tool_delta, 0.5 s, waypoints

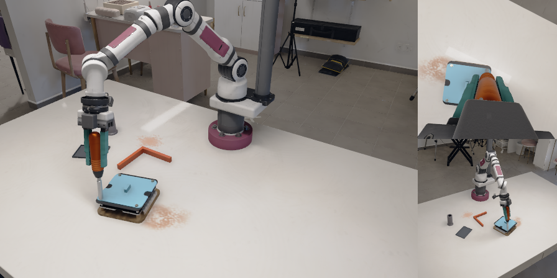R -300 527 722, -7 95 -30, -98 0 21, 31. Camera 1455, 0 53 85, 100 0 0

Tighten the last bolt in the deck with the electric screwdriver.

R468498496498526499469
